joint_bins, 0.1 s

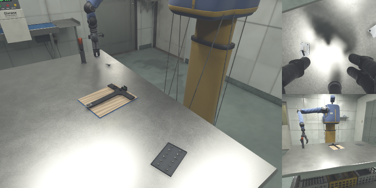R joints 57 82 -98 95 -50 -8 31, 478 -722 78, 0 0 -100, 34 94 0, 80, tips 0 -51 176, 15 51 178, -15 51 178. Torso joints 939. Base. Camera 1068 824 669, -48 -69 -54, -82 57 0

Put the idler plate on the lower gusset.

126 131 128 125 130 131 123 133 128 128 128 128 128 128 128 128 128 128 128 128 128
